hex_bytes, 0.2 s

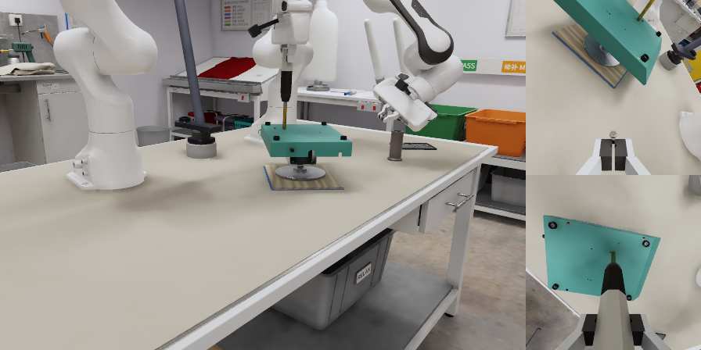R 67 19 1213, 0 100 1, -28 0 96, 28. L 374 191 1330, -81 54 -23, -52 -49 70, 2. Camera 345, 0 28 96, 100 -2 0

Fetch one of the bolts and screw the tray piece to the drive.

806800801800800800FF88F078F8D67878E1975F1F
